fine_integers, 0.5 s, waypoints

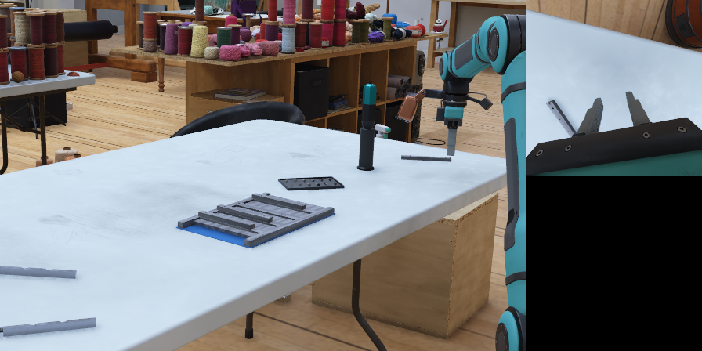R 525 -669 68, -1 2 -100, -36 93 3, 41. Base. Camera -322 1526 572, 54 -81 -25, -83 -56 2
52501,-66869,6772,5817,-30827,-389,4135,0,0,0

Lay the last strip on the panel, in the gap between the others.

63440,-74673,5488,6969,-30566,-241,4507,-1,1,-1
